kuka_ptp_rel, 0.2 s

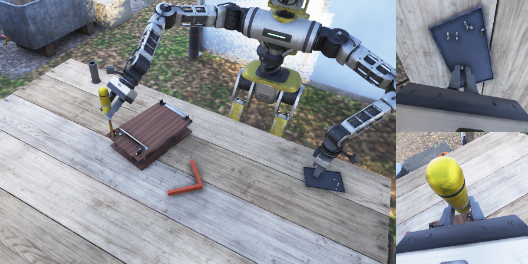R joints 98 53 -114 72 56 -40 62, 667 -445 206, 72 -27 -64, -34 -94 0, 33. L joints 67 67 -93 103 -105 68 114, 391 338 16, 0 0 -100, 97 -26 0, 10. Torso joints 396. Base. Camera 1273 182 921, -66 -28 -70, -44 90 6

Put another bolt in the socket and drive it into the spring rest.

R: GRIP(23.7)
L: PTP_REL {A1 -0.38, A2 -0.31, A3 0.33, A4 0.77, A5 -0.54, A6 0.27, A7 5.46}
